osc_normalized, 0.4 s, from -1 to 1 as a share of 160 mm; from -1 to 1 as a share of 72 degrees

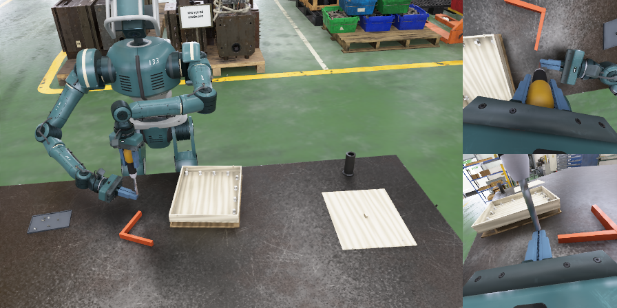R 464 -42 60, 27 92 -27, 96 -28 0, 2. L 468 -29 214, 1 -2 -100, -42 -91 1, 36. Base. Camera 1708 281 1035, -84 4 -55, 7 100 -4

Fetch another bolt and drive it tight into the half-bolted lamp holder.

[0.000, 0.000, 0.000, 0.000, 0.000, 0.000, 1.00, 0.002, -0.001, 0.047, 0.000, 0.000, 0.000, 1.00, 0.000, 0.000, 0.000]
